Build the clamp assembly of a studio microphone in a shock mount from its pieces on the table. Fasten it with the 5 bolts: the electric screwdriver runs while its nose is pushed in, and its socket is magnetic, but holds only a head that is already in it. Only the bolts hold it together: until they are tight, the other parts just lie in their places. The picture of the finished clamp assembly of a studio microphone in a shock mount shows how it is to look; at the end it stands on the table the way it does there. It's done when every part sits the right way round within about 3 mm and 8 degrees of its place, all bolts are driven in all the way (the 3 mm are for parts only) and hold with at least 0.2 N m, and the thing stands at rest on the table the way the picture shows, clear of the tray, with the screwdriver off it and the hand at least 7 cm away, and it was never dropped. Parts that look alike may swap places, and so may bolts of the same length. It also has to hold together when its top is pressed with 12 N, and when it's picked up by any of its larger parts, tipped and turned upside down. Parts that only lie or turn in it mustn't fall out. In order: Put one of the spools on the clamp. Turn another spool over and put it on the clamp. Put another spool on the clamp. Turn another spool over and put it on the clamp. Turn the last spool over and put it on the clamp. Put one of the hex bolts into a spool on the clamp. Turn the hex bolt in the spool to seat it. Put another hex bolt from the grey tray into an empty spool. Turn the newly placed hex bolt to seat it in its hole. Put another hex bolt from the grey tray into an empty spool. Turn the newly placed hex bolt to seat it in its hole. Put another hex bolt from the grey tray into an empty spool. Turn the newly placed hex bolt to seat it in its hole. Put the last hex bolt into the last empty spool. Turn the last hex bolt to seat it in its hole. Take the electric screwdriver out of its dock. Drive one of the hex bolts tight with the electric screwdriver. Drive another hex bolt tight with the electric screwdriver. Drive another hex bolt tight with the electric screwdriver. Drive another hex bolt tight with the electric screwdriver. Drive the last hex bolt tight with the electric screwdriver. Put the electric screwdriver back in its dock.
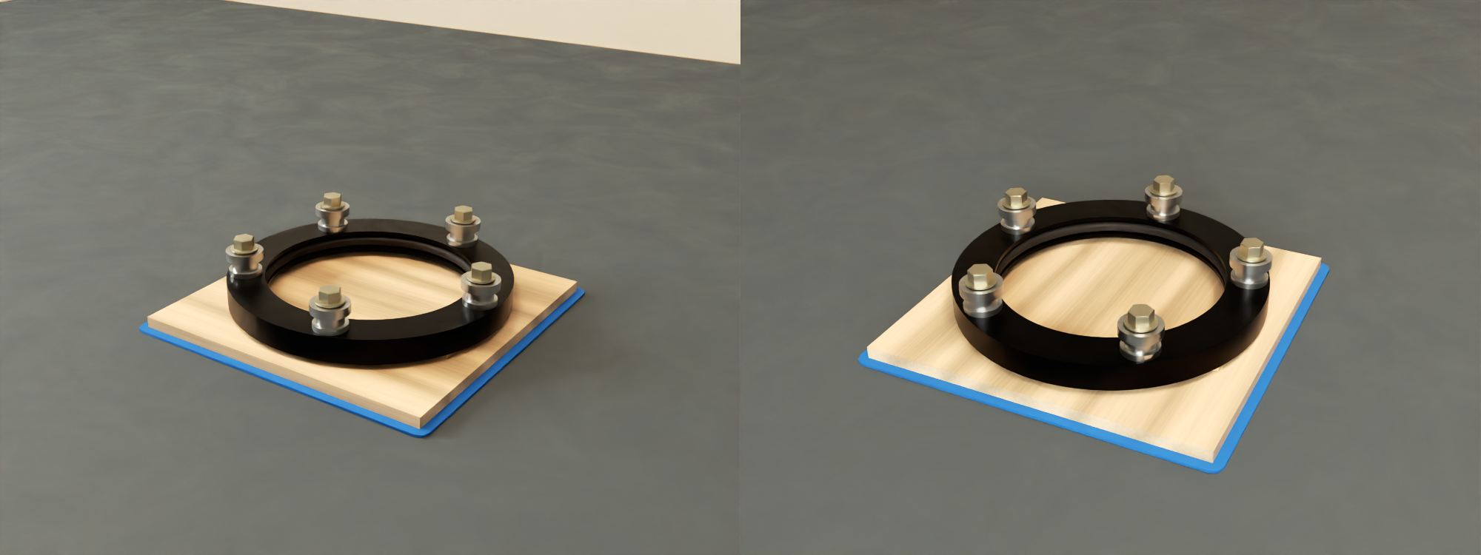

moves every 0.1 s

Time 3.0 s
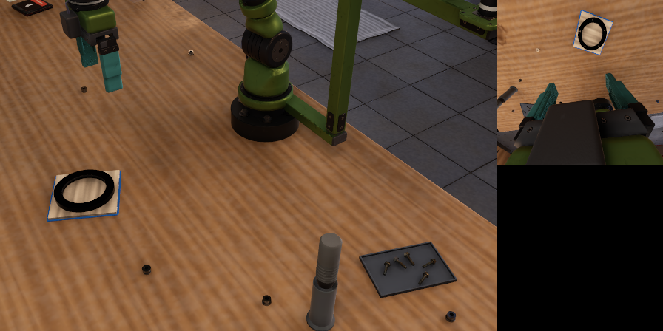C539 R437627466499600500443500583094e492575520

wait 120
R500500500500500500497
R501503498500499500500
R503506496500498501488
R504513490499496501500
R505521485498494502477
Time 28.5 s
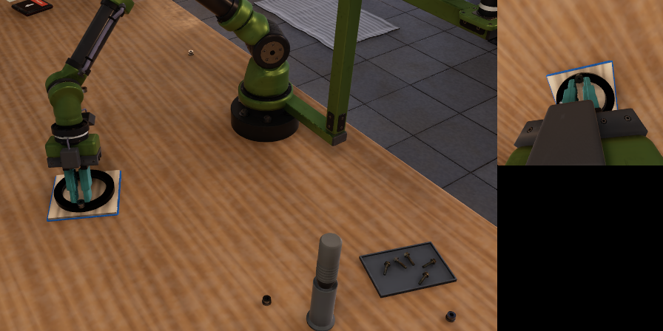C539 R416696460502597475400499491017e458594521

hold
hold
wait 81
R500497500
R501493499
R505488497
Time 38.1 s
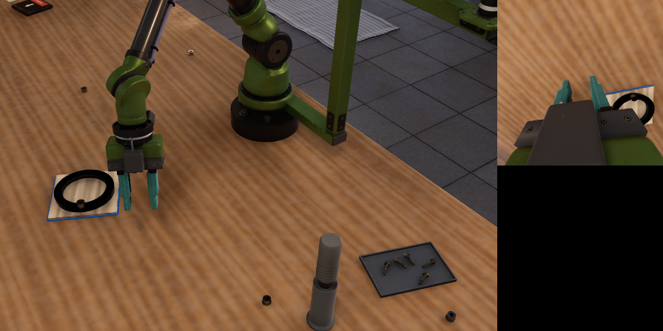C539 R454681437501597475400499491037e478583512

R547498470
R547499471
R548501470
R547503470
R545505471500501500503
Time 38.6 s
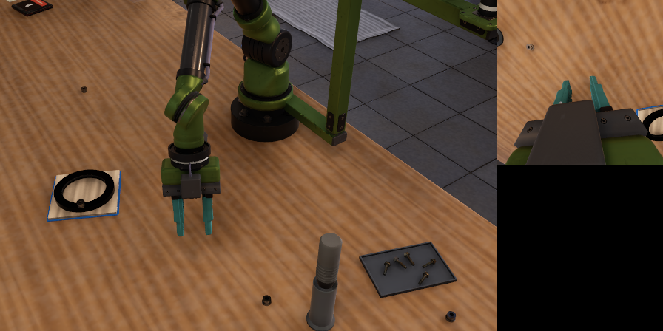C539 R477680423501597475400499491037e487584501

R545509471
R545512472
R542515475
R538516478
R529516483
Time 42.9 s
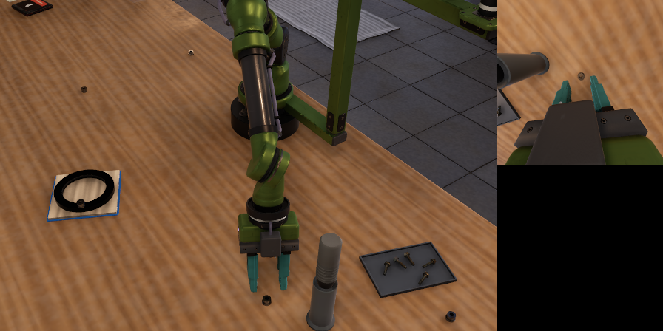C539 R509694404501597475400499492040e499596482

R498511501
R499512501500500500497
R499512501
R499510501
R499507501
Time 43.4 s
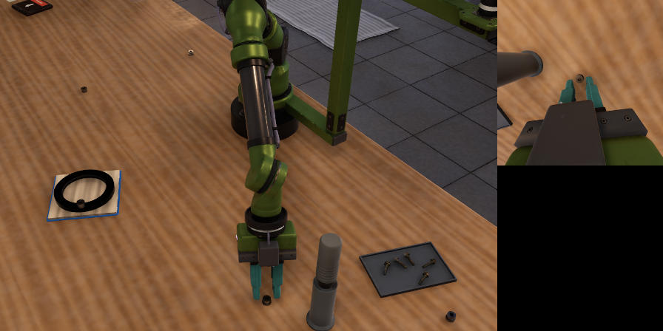C539 R509700404501597475400499492024e499598480

hold
R500501500
R500500500500500500485
hold
hold
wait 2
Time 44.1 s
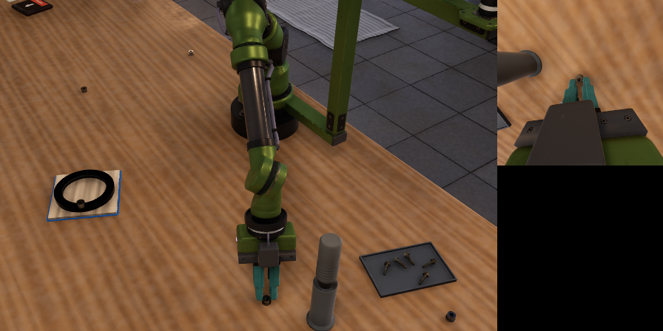C539 R509701404501597475400499492013e499598480

hold
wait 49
R500498500
R499493502501500500500
R497486506504498500500
R494478513508496500500
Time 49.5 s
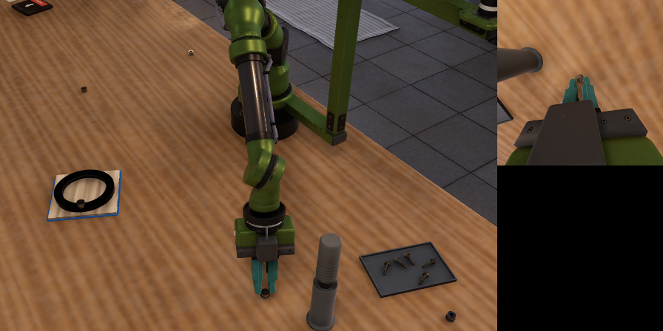C539 R508697406502598479400500490013e498597481

R490475521515493502500
R486475529521490504500
R484478535525488505500
R482484539527487506500
R482491542528486507500
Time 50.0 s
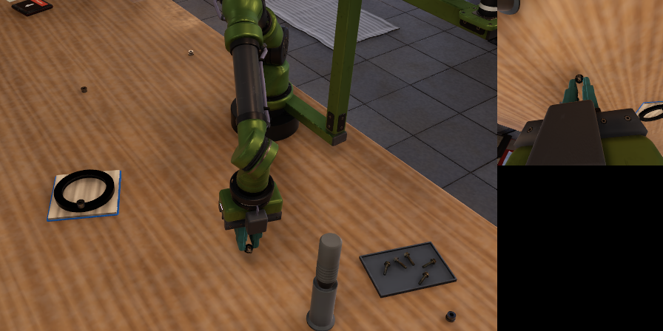C539 R499685423493598519404499470013e498595483

R482495543527486509500
R482498543527486511500
R482501543527486513500
R482503542526486514500
R481505541525486515500
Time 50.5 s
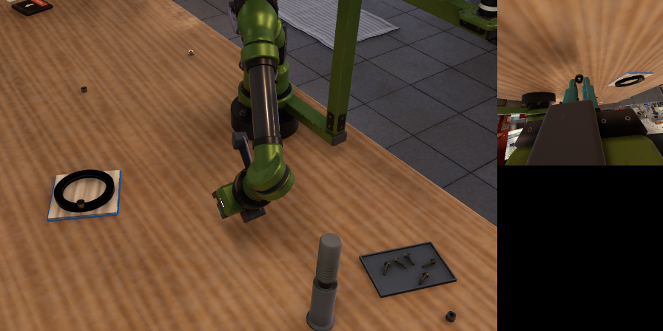C539 R490685446464575556415499447013e504599479

R482509541524486516500
R484512540522486516500
R486515535518488514500e508516489
R489517526514491512500e500519487
R493517517509494508500
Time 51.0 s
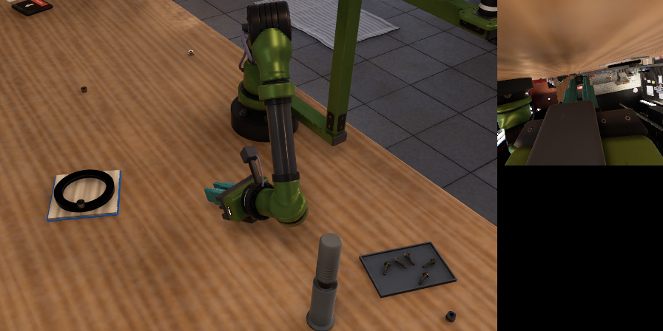C539 R482693463436541565428500430013e510606473

R497515509504497504500
R499512503501499502500
R500508501
R500505500
R500503499500500499514
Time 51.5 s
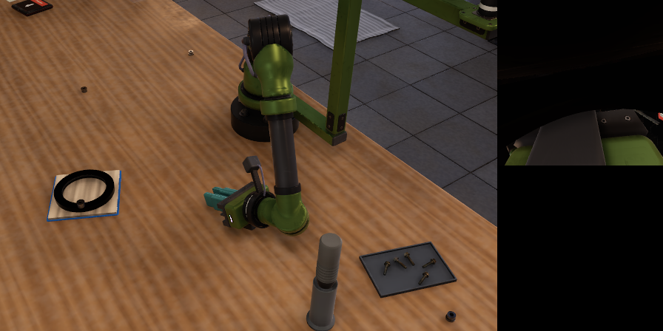C539 R482697465434538565429499429013e510611470

hold
R499501500500500500500
hold
hold
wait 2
R500500500499500499500
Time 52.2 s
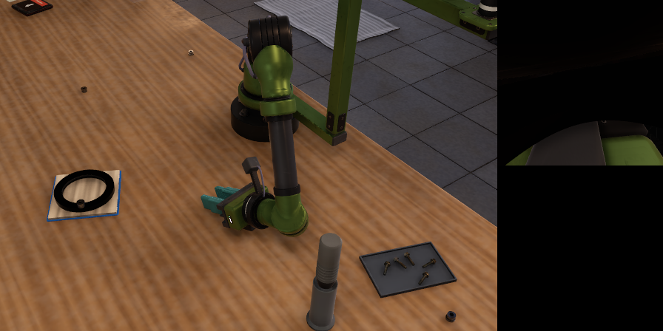C539 R481698465434538565429500429027e510611470

R500500500497500497500
R500500500493500493500
R499500500488500489500
R499501500485500485500
R499501500482500482500
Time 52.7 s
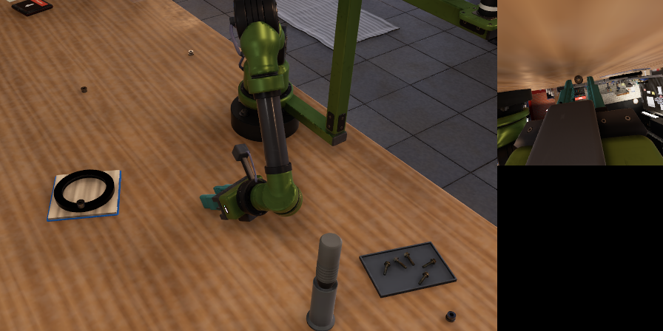C539 R481698465442558557430499429027e503602476

R500501501480500480500
R500501501480500480500
R500502501480500480500
R500502500480500480500
R500502500480500480500
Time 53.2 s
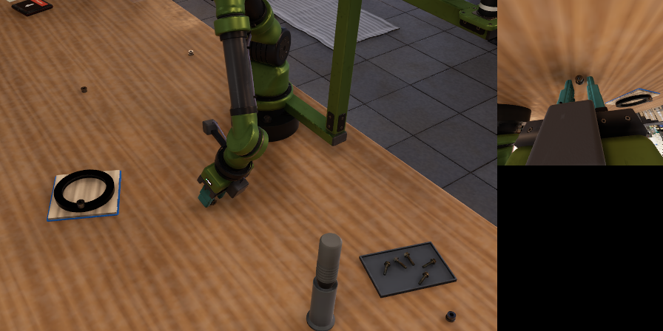C539 R481699465469591529429499429027e491586496

R500503501481500480500
R499503501481500480500
R499503501481500481500
R498503500484500484500e475499530
R498504500488500488500
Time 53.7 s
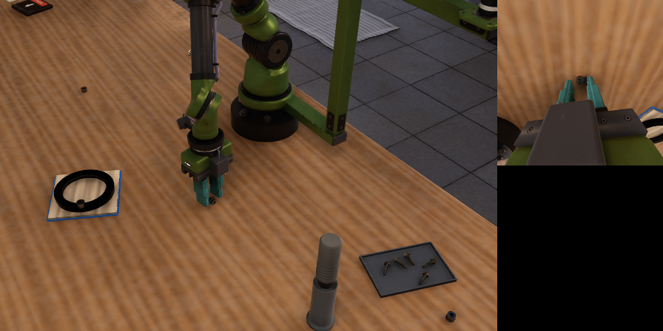C539 R481700466500600499429500429027e480581515

R499503500492500492500
R500502500495500496500
hold
hold
hold
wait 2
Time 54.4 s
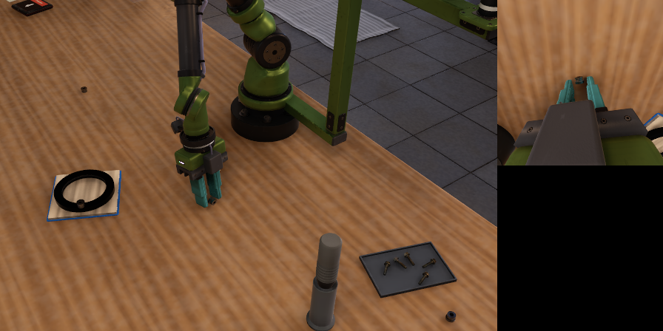C539 R480701466510599488429499429027e475582519

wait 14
R500500500500500500482
hold
hold
hold
hold
hold
hold
R500497500
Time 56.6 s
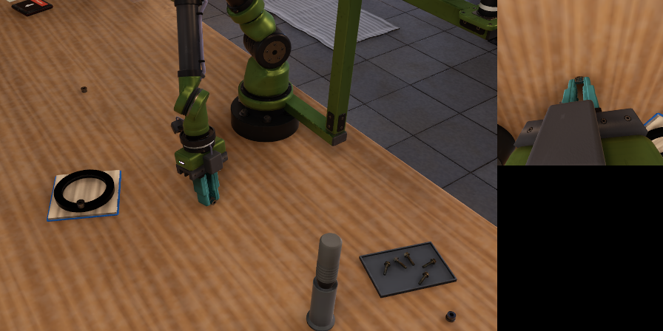C539 R480701466510599489429499429015e475582519

R499492500501500501500
R495485500503500503500
R490477500506500505500
R482473501510500509500
R476470501513500513500
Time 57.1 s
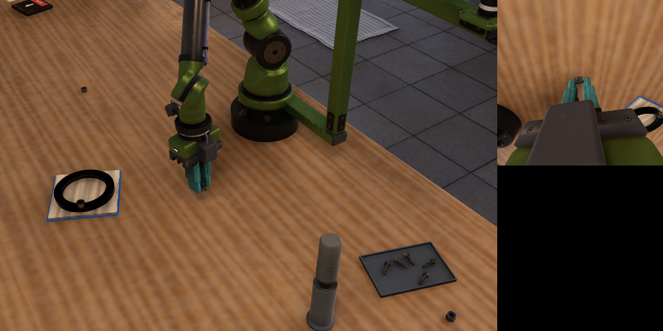C539 R475691466500600500430500429015e482578521

R469473502516500516500
R465478503519500519500
R462485504520500520500
R460491504520500521500
R460497504520500520500
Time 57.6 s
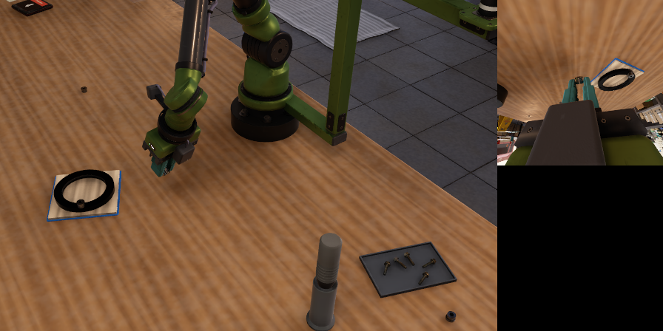C539 R457681468470591529429499429015e484581511

R461500503520500520500
R462502503520500521500
R462504504520499521500
R462508504519499519500
R464512503518500517500
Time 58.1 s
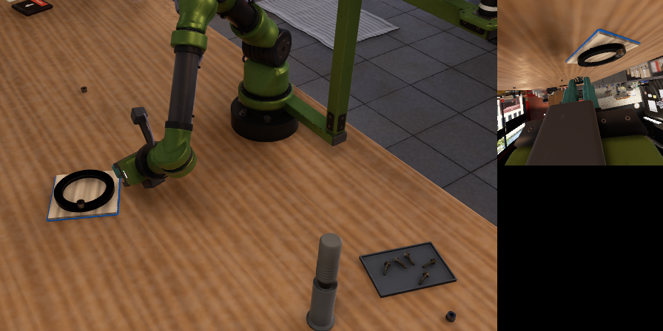C539 R435683470441555559429499429015e482594491

R472515501514500514500
R480516500510499510500
R488513500506499506500
R494509500
R498505500
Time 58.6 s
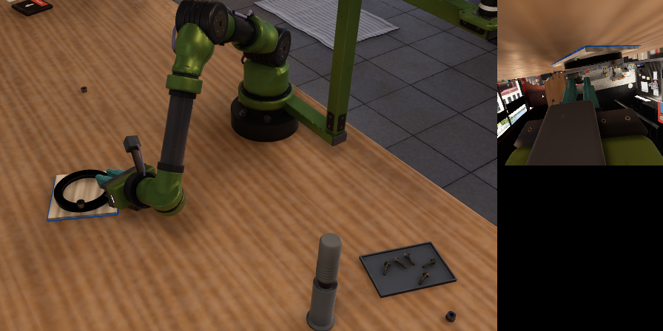C539 R427689469434538565429499429015e481608479

hold
hold
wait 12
R500501500
R499502501501500500500
R498504501
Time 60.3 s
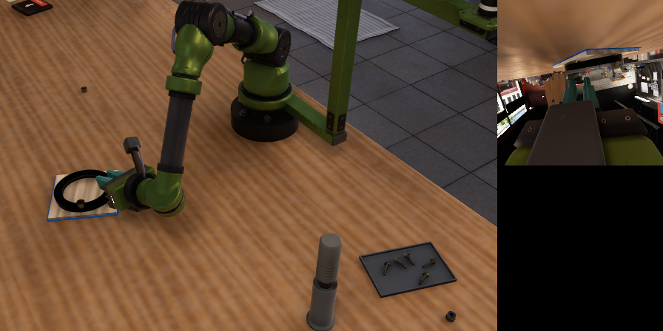C539 R427690470434538565429500429015e480608479

R499506501e495505500
R499507501
R499506501
R499505500
R500503500
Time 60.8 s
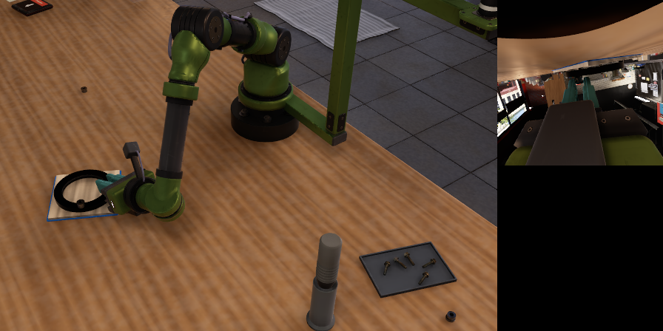C539 R426693470434538565430500429015e479611479

R500501500500500500514
R500501501500500500510
hold
hold
R500500500
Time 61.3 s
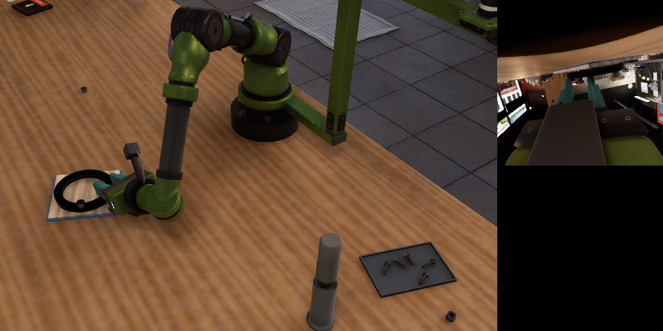C539 R426694470434537565429500429029e478611478

hold
hold
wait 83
R500498500
R500495500
R500490503499502499500
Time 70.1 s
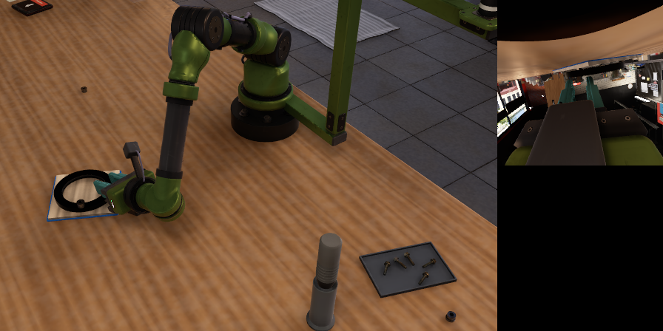C539 R426693470434537565429500429025e479610479

R498484508497504498500
R494481516495508496503
R491481525493512494500
R489483533490516492505
R488487539487519492500
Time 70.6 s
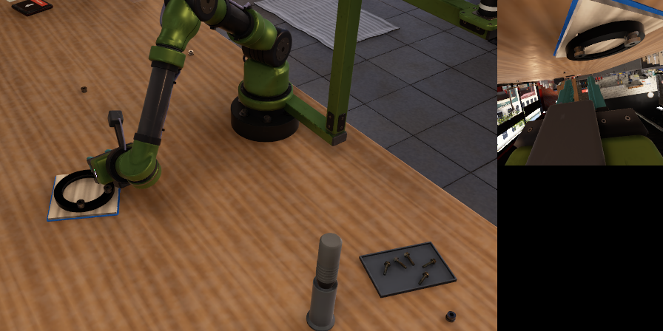C539 R423683481450550571418499443030e475599490

R487491541486520492500
R487495542485520493500
R488498542485520494504
R489501542485520495500e486489539
R488502541484520496500
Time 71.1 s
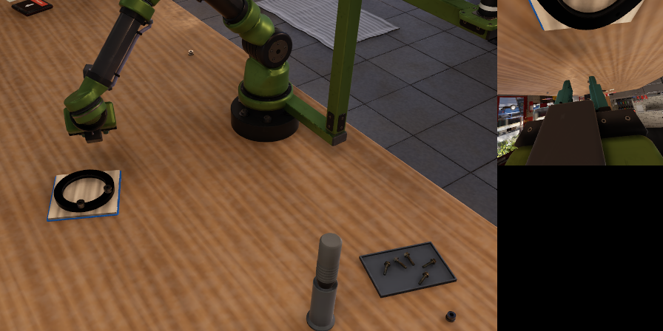C539 R416681503484574565403499477034e467591510

R486501540484520498500
R485501539484520499500
R486500538485519500500
R487499539485519501504
R487499540484519503500
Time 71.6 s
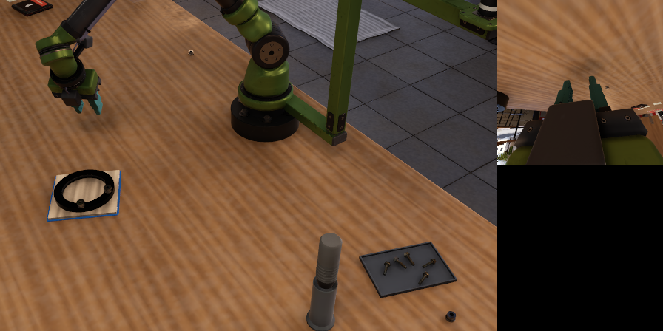C539 R409681525505590543401500513034e464587529

R487500541484520504500
R488502541485520505500
R487503542485520506505
R486504544485521508500
R485506545485521509500
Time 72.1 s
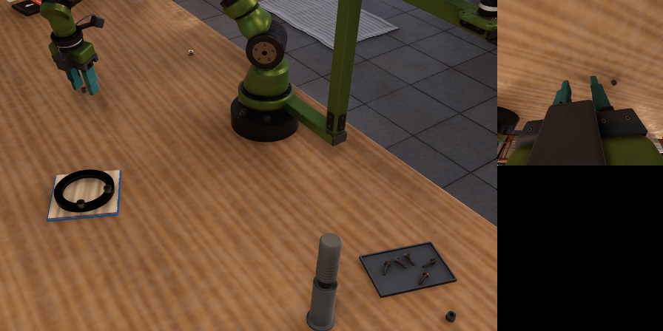C539 R402682545507599515411499546039e465586546

R485509546486522510500
R485512545487522511500e499506522
R487516542488520512500e496507514
R488517537491517511500e495507511
R491517529493514509500e494508510
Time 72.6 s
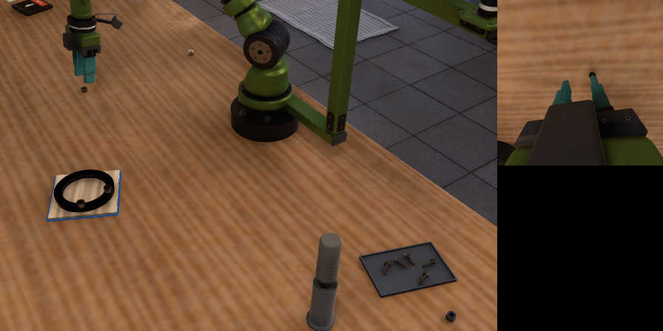C539 R394690571487599490438500578039e463590557

R492514519496509507500
R496510510498505503500e495506503
R498506504499502501500
hold
hold
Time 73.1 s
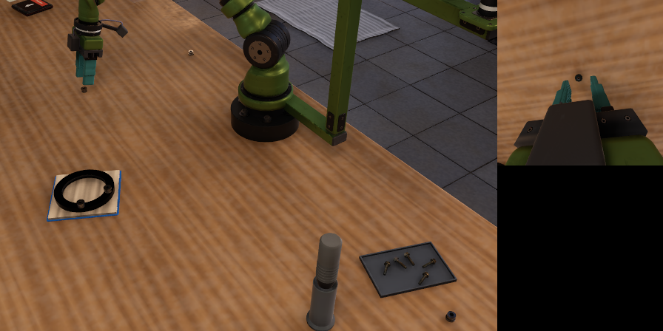C539 R392694576479597487445500584039e461592559

hold
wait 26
R500500500500500500496
R500501500
R500503500500500500488e497501496
R502507500
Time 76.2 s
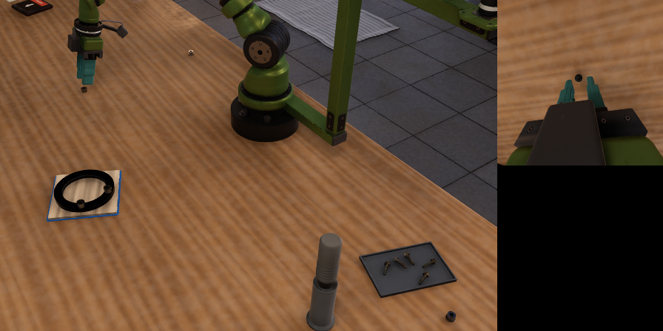C539 R392695576479597487445500584027e461593559

R503510499500500500497
R502511500e495504498
R501511499
R500508499
R500504499
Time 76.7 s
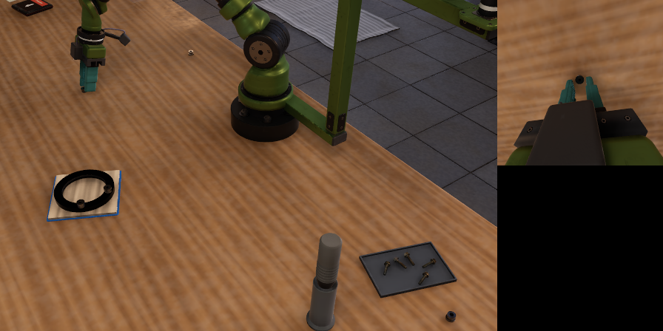C539 R393700576479597487445500584024e458594558

R500501500
R500501500
R500500500500500500485
hold
R500500500
hold
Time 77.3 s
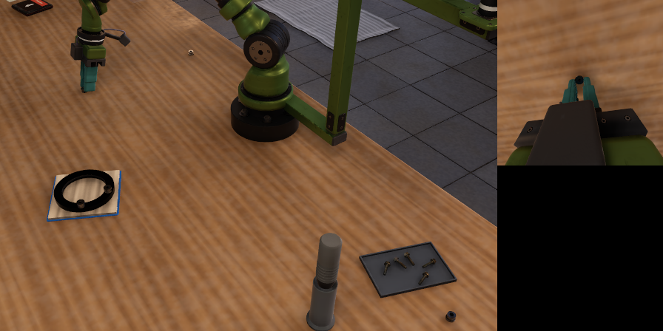C539 R393701576479597487445500584015e458595558

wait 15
R500499500
R500495499
R501489496500502500500
R502482489500505500500
R503477480500508500500
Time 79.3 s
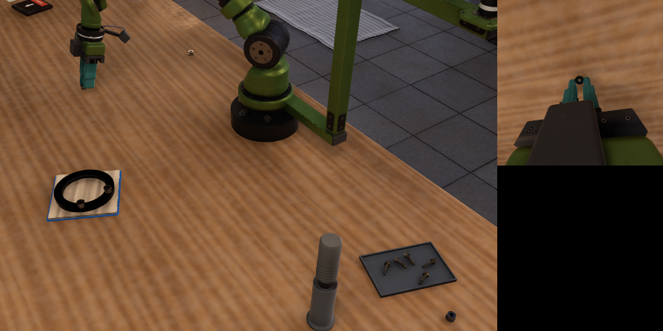C539 R393696574479597488448500586015e460592556

R505474471500512500500
R506475463500516500500
R506478455500518500500
R506482449500520499500
R507487447500521499500
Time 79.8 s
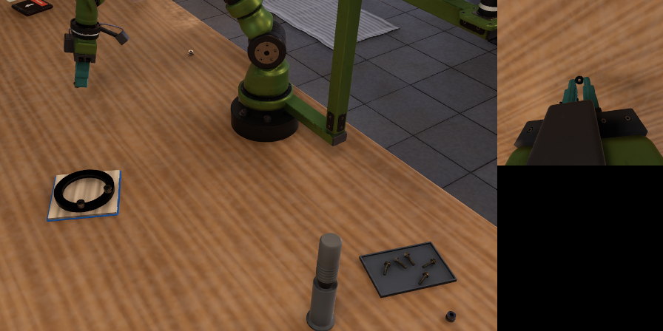C539 R396685555476597493472499596015e470582539

R508492448500522500500
R509495449500522500500
R509496448499522500500
R508498447499522500500
R508501445500522500500
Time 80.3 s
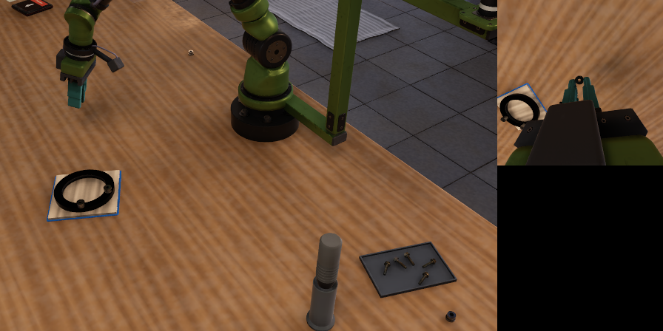C539 R401681524475597504515500599015e478580522

R507504443500522500500
R505506443500523500500
R506508445499523500500
R507511446499521500500
R507514450499520500500
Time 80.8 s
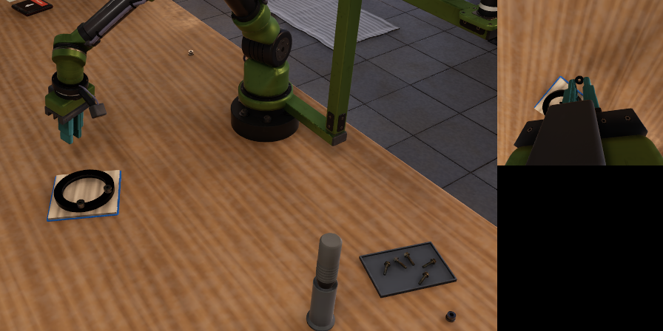C539 R404684497479597512550501586015e480587502

R507517457500517500500
R505517469500513500500
R503515480499509500500
R501511490
R500506496500501500500
